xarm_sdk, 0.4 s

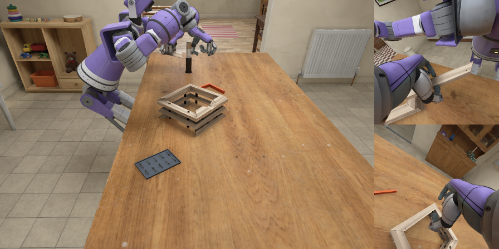R 471 -320 272, 0 0 -100, 99 -17 0, 26, tips 16 18 106, 16 75 107, 6 44 74, -10 40 66. L 299 -136 224, -14 15 -98, 65 76 2, 16, tips 16 -25 106, 18 -68 107, 6 -45 63, -10 -43 56. Base. Camera 375 -1429 638, 2 83 -56, 100 -2 1
right.set_servo_cartesian([470.6, -320.1, 272.3, 179.9, 0.0, 80.2])
right.set_gripper_position(232)
right.move_thumb(16.4, 18.2, 106.2)
right.move_index(16.3, 75.2, 107.4)
right.move_middle(6.2, 43.5, 74.3)
right.move_ring(-10.0, 40.3, 65.8)
left.set_servo_cartesian([298.9, -136.1, 223.6, 178.6, -11.4, 140.0])
left.set_gripper_position(144)
left.move_thumb(16.0, -25.3, 106.4)
left.move_index(17.8, -68.4, 107.5)
left.move_middle(6.3, -44.9, 62.6)
left.move_ring(-9.8, -42.7, 55.9)
base.move(0.0, 0.0, 0.0)

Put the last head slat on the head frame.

right.set_servo_cartesian([470.8, -319.9, 272.4, 179.9, -0.1, 80.2])
right.set_gripper_position(234)
right.move_thumb(15.5, 18.4, 106.1)
right.move_index(16.0, 75.0, 107.4)
right.move_middle(6.2, 44.0, 74.1)
right.move_ring(-10.1, 40.8, 65.5)
left.set_servo_cartesian([295.9, -144.2, 222.5, 178.5, -11.2, 138.8])
left.set_gripper_position(12)
left.move_thumb(17.0, -31.3, 104.4)
left.move_index(19.1, -60.4, 103.6)
left.move_middle(6.3, -44.9, 62.5)
left.move_ring(-9.8, -42.7, 55.8)
base.move(0.0, 0.1, 0.0)
